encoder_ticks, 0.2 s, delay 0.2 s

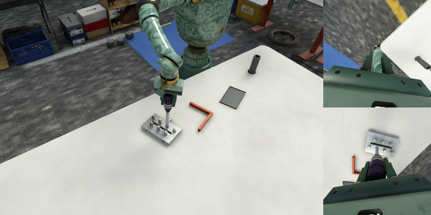R joints 19 98 -33 71 130 -87 61, 325 -694 189, -1 0 -100, -87 -50 1, 37. L joints 61 70 -40 119 141 -140 115, 400 361 267, 0 0 -100, 30 -95 -1, 24. Torso joints 322. Base. Camera 758 -1227 911, -45 51 -74, 75 66 0
2264,3167,1672,2855,3531,1059,2739,37,2744,2840,1589,3404,3648,452,3358,24,322,0,0,2048

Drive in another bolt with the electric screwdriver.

2271,3161,1700,2773,3558,995,2694,27,2746,2839,1588,3403,3648,451,3359,24,322,0,0,2048
